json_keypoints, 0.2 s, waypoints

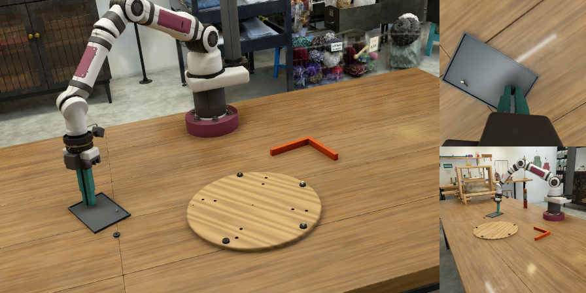R 321 -398 17, 10 -6 -99, -64 -77 -1, 6. Camera 1395 -280 634, -88 19 -45, 25 96 -10
{"arm": {"points": [310.0, -390.2, 136.2, 329.8, -387.7, 17.1, 313.1, -407.6, 16.8]}}

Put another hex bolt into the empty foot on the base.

{"arm": {"points": [313.2, -391.0, 135.4, 330.6, -390.3, 16.2, 317.4, -405.6, 15.9]}}
